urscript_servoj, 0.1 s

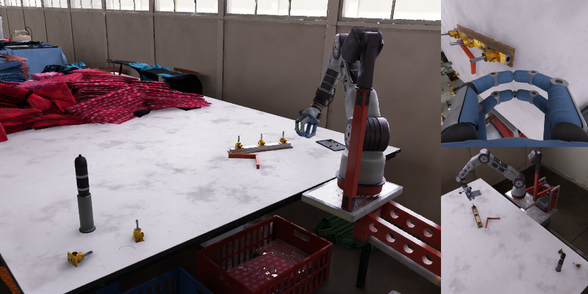R joints 41 45 92 31 76 39, 771 -237 54, -1 66 -75, -13 -75 -65, 0, tips 18 -8 131, 18 6 131, -18 10 132, -18 -10 132. Torso joints 297. Base. Camera -363 1299 635, 70 -63 -33, -66 -75 2
servoj([0.7217, 0.7794, 1.6136, 0.5350, 1.3218, 0.6855])
rq_move(255)
set_thumb([0.018, -0.008, 0.131])
set_index([0.018, 0.006, 0.131])
set_middle([-0.018, 0.010, 0.132])
set_ring([-0.018, -0.010, 0.132])
set_torso([0.297])
set_base([0.000, 0.000, 0.0000])

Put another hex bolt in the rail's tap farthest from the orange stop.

servoj([0.7209, 0.7981, 1.5925, 0.5755, 1.3756, 0.5241])
set_thumb([0.018, -0.007, 0.130])
set_index([0.018, 0.003, 0.130])
set_middle([-0.018, 0.005, 0.130])
set_ring([-0.018, -0.005, 0.130])
